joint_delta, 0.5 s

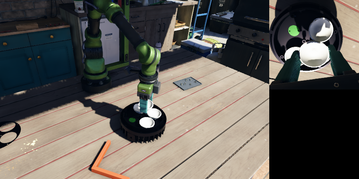R joints 21 27 27 99 -27 71 -45, 414 19 123, -7 9 -99, -53 84 11, 59. Camera 861 -393 590, -66 51 -55, 59 80 4

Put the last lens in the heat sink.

R573515548497449535268495
